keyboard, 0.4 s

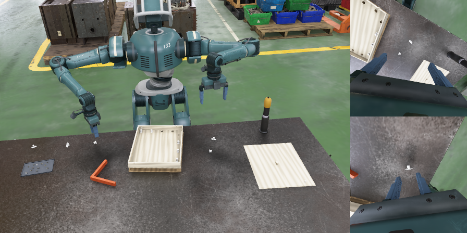R -474 967 1340, 0 100 0, -55 0 83, 39. L 157 775 1325, 0 100 0, 96 0 28, 110. Base. Camera 1035, -2 55 84, 100 4 0

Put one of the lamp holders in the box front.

R> f46 s1
